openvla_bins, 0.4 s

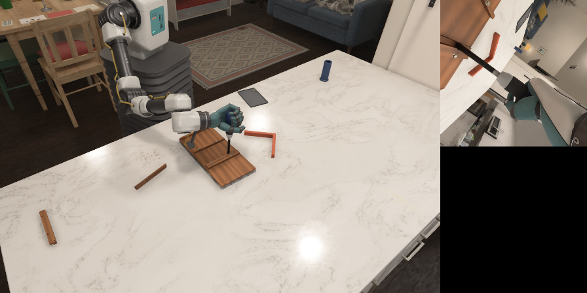R 93 -70 1055, 94 30 -17, 32 -57 76, 0, tips 35 61 104, 20 35 71, 5 34 70, -9 31 66, -23 36 55. Base. Camera 832, -1 -74 -67

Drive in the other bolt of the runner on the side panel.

128 128 127 128 128 128 0 128 128 128 128 128 128 128 128 128 128 128 128 128 128 128 128 128 128
